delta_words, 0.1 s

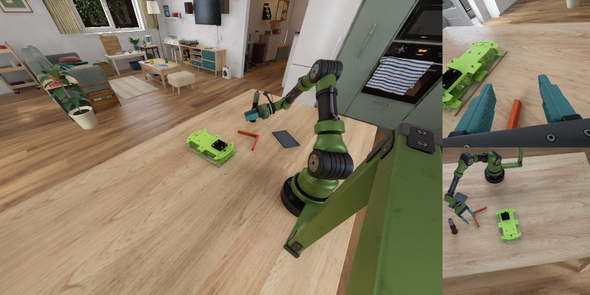R 152 448 765, -93 38 1, 7 15 99, 60. Camera 553, 0 67 74, 100 0 0

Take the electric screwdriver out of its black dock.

R right 48 up 21 away 11 tipaway 2 cw 7 tipright 4
